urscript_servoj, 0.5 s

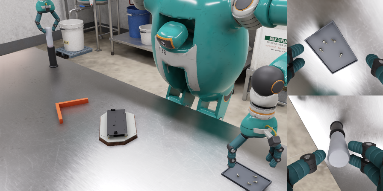R joints 62 124 -85 78 128 -68 -17, 233 -719 204, 0 1 -100, 94 -35 0, 32, tips 0 -22 142, 12 26 145, -12 26 145. L joints 55 98 -61 110 -89 67 -13, 383 446 83, 0 1 -100, 74 -68 0, 92, tips 0 55 146, 12 -53 147, -12 -54 146. Torso joints 457. Base. Camera 1029 642 608, -66 -59 -47, -66 75 -1
servoj([1.0778, 2.1608, -1.4837, 1.3549, 2.2260, -1.1898, -0.3012]) # right
rq_move(191) # right
set_thumb([0.000, -0.022, 0.142]) # right
set_index([0.012, 0.026, 0.145]) # right
set_middle([-0.012, 0.026, 0.145]) # right
servoj([0.9669, 1.7034, -1.0567, 1.9281, -1.5552, 1.1634, -0.2347]) # left
rq_move(69) # left
set_thumb([0.000, 0.055, 0.146]) # left
set_index([0.012, -0.053, 0.147]) # left
set_middle([-0.012, -0.054, 0.146]) # left
set_torso([0.457])
set_base([0.000, 0.000, 0.0000])

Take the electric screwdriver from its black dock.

servoj([1.0371, 2.0796, -1.5953, 1.3645, 2.2784, -1.0199, -0.3292]) # right
rq_move(143) # right
set_thumb([0.000, -0.037, 0.146]) # right
set_index([0.012, 0.036, 0.147]) # right
set_middle([-0.012, 0.035, 0.147]) # right
servoj([0.9685, 1.7040, -1.0557, 1.9298, -1.5548, 1.1651, -0.2331]) # left
set_index([0.012, -0.054, 0.147]) # left
set_middle([-0.012, -0.054, 0.147]) # left
set_base([0.000, 0.000, 0.0002])
